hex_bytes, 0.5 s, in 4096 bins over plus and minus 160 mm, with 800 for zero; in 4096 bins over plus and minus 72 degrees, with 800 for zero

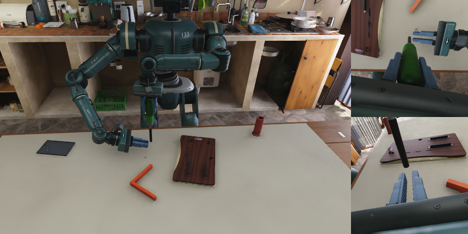R -122 711 846, 96 27 9, 10 -1 -100, 12. L -97 528 850, 0 100 0, -99 0 11, 32. Base. Camera 1543, 1 55 83, 100 -2 0

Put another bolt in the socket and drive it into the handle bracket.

8057FB7F780087F800E35800800800800800800FFA800800800
